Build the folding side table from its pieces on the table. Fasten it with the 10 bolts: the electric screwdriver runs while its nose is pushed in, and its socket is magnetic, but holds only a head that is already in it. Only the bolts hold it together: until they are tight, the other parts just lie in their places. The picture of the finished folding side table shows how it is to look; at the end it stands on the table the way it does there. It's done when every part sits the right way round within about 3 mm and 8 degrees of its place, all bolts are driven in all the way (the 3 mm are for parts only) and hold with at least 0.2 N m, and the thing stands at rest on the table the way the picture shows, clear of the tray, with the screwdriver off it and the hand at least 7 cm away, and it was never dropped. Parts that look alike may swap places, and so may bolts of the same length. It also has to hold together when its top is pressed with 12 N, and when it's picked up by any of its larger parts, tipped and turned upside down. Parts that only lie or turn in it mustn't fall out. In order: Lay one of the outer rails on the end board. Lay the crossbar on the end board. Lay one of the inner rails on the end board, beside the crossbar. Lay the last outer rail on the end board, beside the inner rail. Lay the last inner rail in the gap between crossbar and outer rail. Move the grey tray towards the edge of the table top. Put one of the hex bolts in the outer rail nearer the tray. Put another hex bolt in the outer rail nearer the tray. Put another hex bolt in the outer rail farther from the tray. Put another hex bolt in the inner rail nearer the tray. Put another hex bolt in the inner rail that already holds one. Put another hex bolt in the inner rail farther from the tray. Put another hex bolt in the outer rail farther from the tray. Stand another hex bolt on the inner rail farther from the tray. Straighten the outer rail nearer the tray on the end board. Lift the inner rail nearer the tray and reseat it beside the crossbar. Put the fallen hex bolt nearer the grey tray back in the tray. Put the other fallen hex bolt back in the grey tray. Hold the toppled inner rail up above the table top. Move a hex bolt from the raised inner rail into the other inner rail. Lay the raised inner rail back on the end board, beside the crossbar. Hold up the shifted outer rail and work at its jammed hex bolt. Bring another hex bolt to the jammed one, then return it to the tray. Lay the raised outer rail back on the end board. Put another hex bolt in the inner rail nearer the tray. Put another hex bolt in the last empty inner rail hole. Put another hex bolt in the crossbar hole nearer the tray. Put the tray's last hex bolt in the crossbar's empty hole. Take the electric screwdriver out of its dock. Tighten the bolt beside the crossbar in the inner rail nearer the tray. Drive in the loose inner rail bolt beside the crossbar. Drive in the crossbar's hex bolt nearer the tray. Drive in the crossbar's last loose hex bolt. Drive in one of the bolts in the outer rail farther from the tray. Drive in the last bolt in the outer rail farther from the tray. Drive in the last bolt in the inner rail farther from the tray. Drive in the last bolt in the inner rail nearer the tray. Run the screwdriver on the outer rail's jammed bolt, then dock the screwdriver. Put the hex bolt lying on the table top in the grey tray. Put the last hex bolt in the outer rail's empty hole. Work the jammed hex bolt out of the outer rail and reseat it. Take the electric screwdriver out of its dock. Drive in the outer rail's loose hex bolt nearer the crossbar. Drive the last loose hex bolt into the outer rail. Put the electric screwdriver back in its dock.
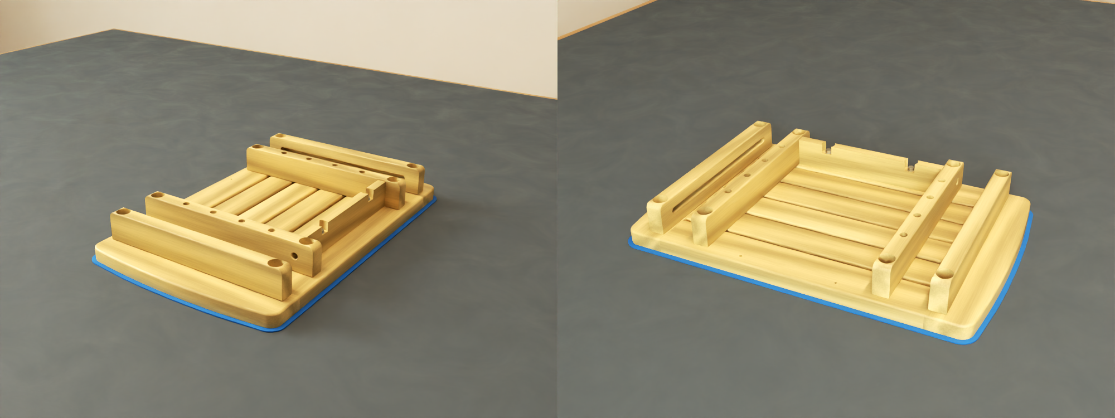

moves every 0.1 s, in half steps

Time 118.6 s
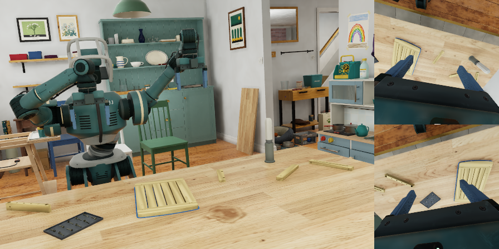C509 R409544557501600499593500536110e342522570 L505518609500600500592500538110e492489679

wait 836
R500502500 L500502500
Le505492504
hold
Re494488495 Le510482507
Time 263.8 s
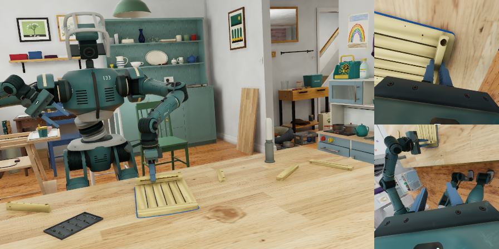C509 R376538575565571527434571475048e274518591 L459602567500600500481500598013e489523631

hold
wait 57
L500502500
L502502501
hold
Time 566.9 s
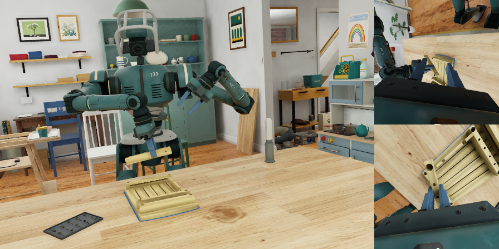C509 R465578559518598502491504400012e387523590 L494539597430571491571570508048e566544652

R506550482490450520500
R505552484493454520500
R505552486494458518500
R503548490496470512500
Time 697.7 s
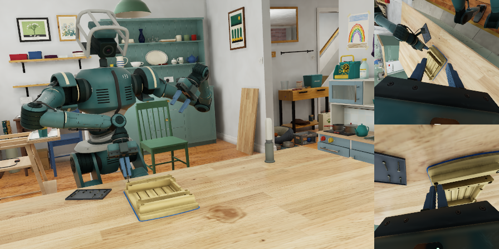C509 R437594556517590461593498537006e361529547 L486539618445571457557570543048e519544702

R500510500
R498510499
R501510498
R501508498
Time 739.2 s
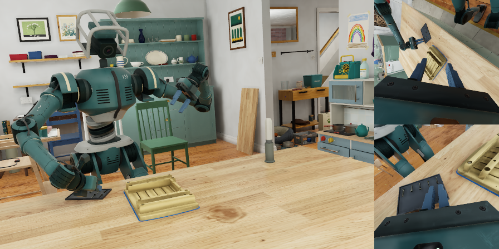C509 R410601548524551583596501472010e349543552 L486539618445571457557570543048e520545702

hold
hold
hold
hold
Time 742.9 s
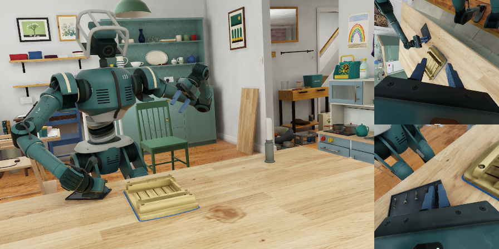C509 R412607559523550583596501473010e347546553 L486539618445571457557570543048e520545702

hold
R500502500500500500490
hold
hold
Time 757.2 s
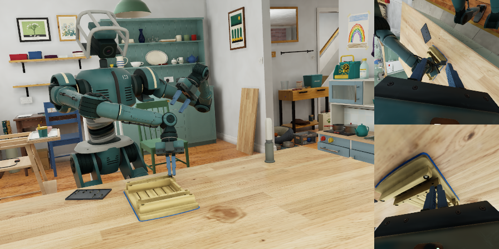C509 R479597560502590457600499503006e409526565 L486539618445571457557570543048e520545701

R500502500
R500504500
R500504500
R500504500
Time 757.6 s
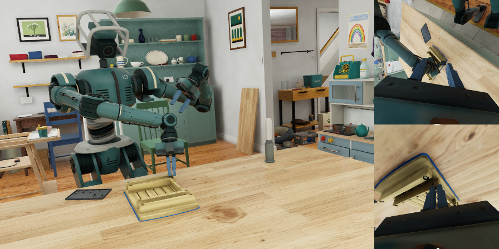C509 R479598560502590457600499503006e409526565 L486539618445571457557570543048e520545701

hold
hold
hold
hold
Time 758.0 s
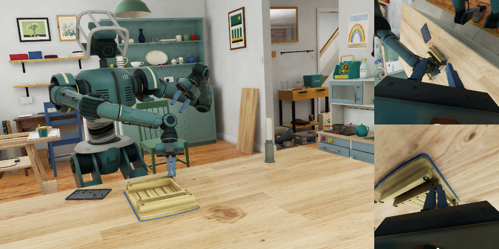C509 R479598560502590457600499503006e409526565 L486539618445571457557570543048e520545701

hold
hold
hold
hold
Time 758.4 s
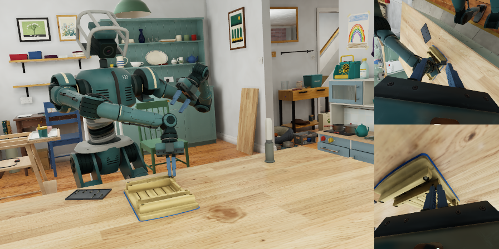C509 R479598560502590457600499503006e409526565 L486539618445571457557570543048e520545701

R500500500500500500514
R500500500500500500504
hold
hold
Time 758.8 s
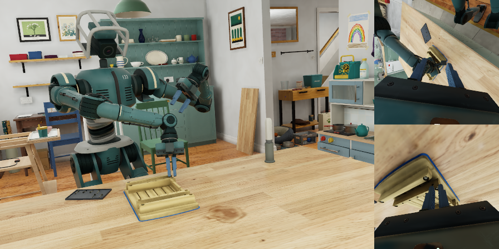C509 R479598560502590457600499503010e409526565 L486539618445571457557570543048e520545701

hold
hold
hold
hold
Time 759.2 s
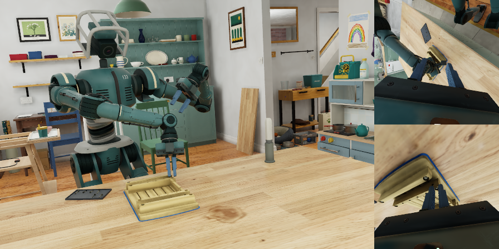C509 R479598560502590457600499503010e409526565 L486539618445571457557570543048e520545701

hold
hold
hold
hold
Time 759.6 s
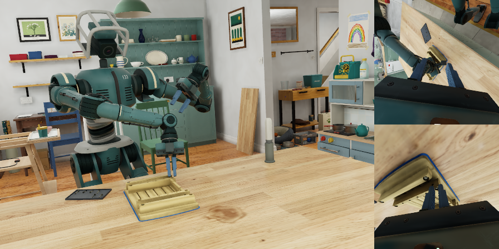C509 R479598560502590457600499503010e409526565 L486539618445571457557570543048e520545701

hold
hold
hold
hold
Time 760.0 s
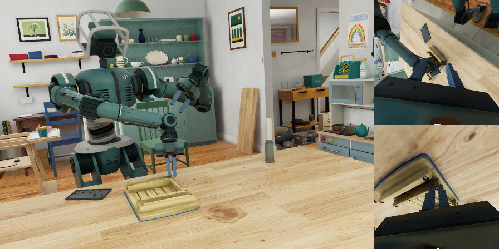C509 R479598560502590457600499503010e409526565 L486539618445571457557570543048e520545701

hold
hold
hold
hold
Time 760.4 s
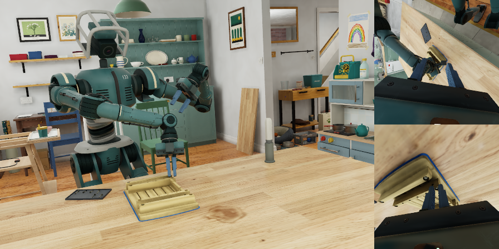C509 R479598560502590457600499503010e409526565 L486539618445571457557570543048e520545701

hold
hold
hold
hold
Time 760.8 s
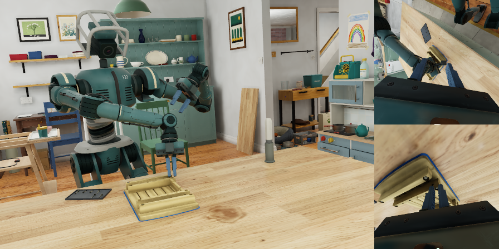C509 R479598560502590457600499503010e409526565 L486539618445571457557570543048e520545701

hold
hold
hold
hold
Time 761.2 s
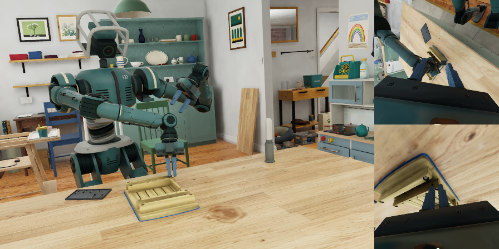C509 R479598560502590457600499503010e409526565 L486539618445571457557570543048e520545701

hold
hold
hold
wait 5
R500488500
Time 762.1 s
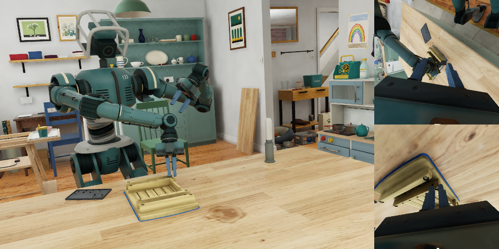C509 R479598560502590457600499503010e409526565 L486539618445571457557570543048e520545701

R500472500
R487452500508500499500
R470440500517500498500
R446448494528502496500
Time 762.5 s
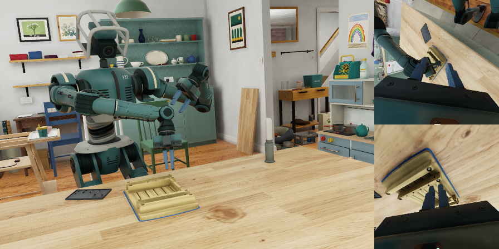C509 R476589560503593463600498503010e404521560 L486539618445571457557570543048e520545701

R429470491539504495500
R416488489548506493500
R412500491552504494500
R408506493555504494500
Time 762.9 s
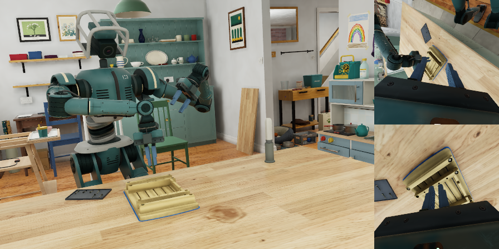C509 R459585558507600494600493498010e382522549 L486539618444571457557570543048e520545701

R405510493554506496500
R405510493554506496500
R408510493555504497500
R408512493554504498500
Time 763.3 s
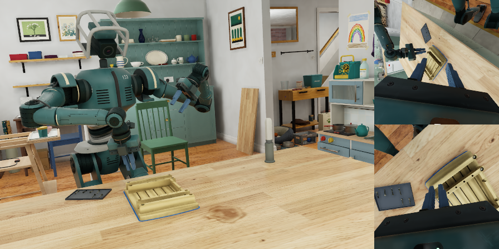C509 R439587556510594533599492491010e359528546 L486539618445571457557570543048e520545701

R407512490553504500500
R407514490553502500500
R407516490554502498500
R408520488551502499500
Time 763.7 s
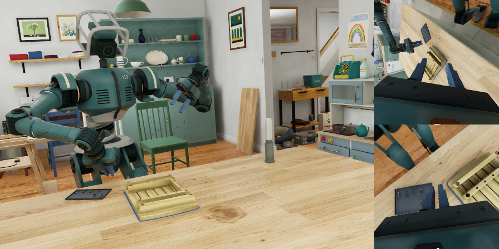C509 R421590554512577563599495487010e346534549 L486539618445571457557570543048e520545701

R412522486546502499500
R420530487536500502500
R430536490526500502500
R452536494513500502500
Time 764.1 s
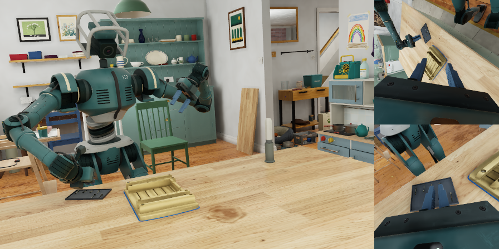C509 R401597551513552584599500485010e343540551 L486539618445571457557570543048e520545701

R474532495
R490522497
hold
hold
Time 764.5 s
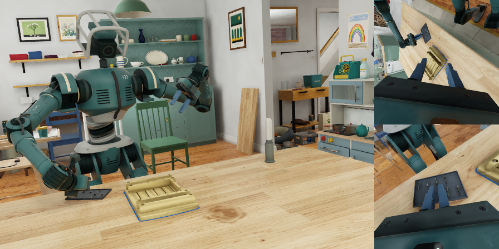C509 R398601550512551585599501485010e343542552 L486539618445571457557570543048e520545701

R500500500500500500500
hold
hold
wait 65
R500504513
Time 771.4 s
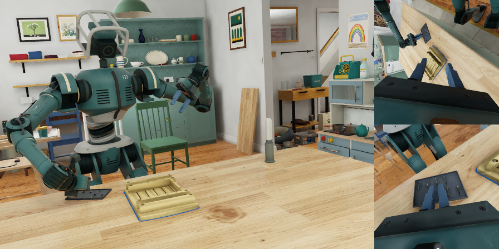C509 R398601550512551585599501485010e343542552 L486539618445571457557570543048e520545701

R499510527
R501514536
R502514537
R503514532e492500504
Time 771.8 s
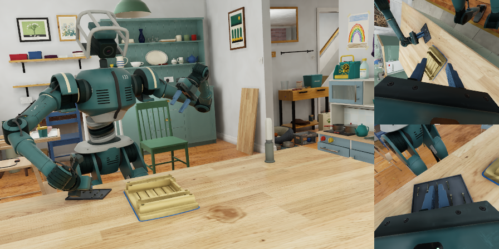C509 R398604558512551585599501485010e340543553 L486539618445571457557570543048e520545701

R503514522
R503512512501500498500
R502510507
R500508503
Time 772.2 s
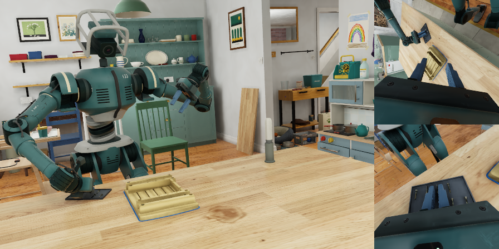C509 R398607560513550586599501485010e340543554 L486539618445571457557570543048e519544702

R500506500
hold
hold
R500502500499500502490
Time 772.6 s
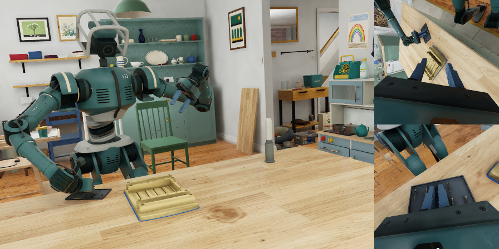C509 R398607560513550586599501485010e340544554 L486539618445571457557570543048e519544702

hold
R500502500500500500500
hold
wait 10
R500500500
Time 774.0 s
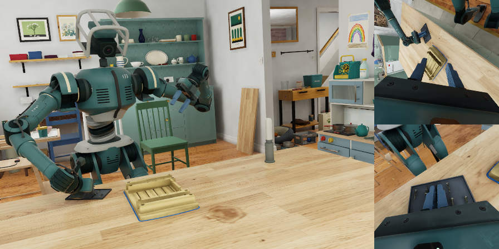C509 R399607560513550586599501485006e340544554 L486539618445571457557570543048e519544702

R499492502
R500482500497500500500
R504468498490500500500
R510460497483500499500
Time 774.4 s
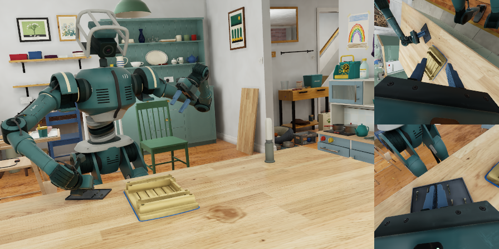C509 R399603560512553584599501485006e338541553 L486539618445571457557570543048e519544702

R520458493470500500500
R531462489457498500500
R539468485450498500500
R543474483447498500500
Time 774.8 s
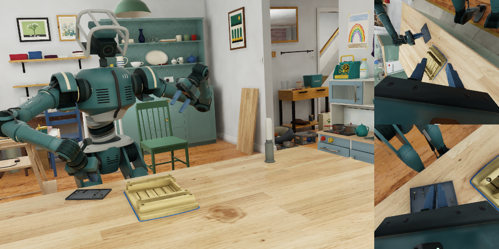C509 R404596559512572569599497486006e333533552 L486539618445571457557570543048e519544702

R545480484447496500500
R549482485446496502500
R551482483448496503500
R553482480448496503500e543478483
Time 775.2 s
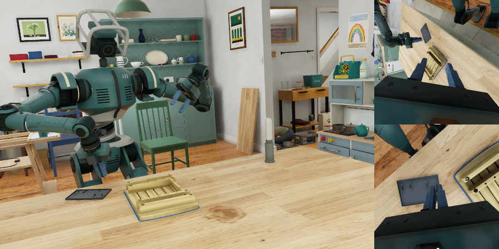C509 R415591555510594531599492492006e337529550 L486539618445571457557570543048e519544702

R555484481446496504500
R555486481445496506500
R555490481448494506500
R555492481448494506500
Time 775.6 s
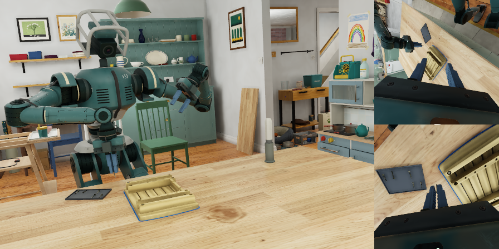C509 R427587551506600493600494498006e350525546 L486539618445571457557570543048e520544702

R555498481450496507500
R553506480455496506500
R545518484466498505500
R533528490479498504500
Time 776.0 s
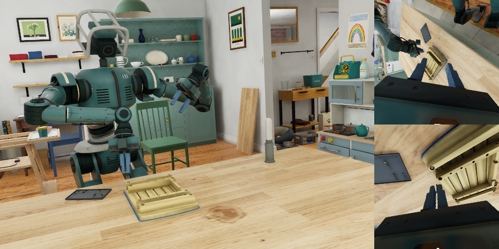C509 R438589547503592462600498502006e366526547 L486539618445571457557570543048e520544702

R519528495490498503500
R507522498
hold
hold
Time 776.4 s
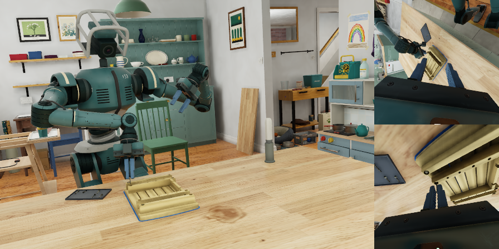C509 R441593547502591458600499503006e370528547 L486539618445571457557570543048e520544702

R500500500
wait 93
R500502500
R500504500500500503500
R501506498
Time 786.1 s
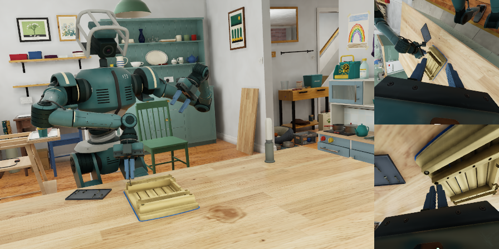C509 R441594547502591458600499503006e370528548 L486539618445571457557570543048e520544702

R501508498
R500510500
R500510500
R501508498
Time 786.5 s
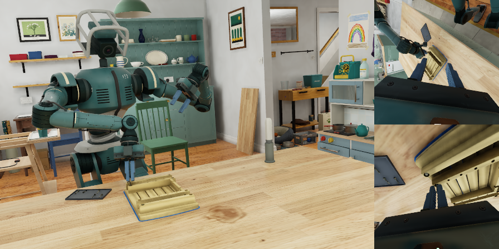C509 R441596546501591458600501503006e371529548 L486539618445571457557570543048e520544702

R501508498
R500508500
R500506500
R500504500
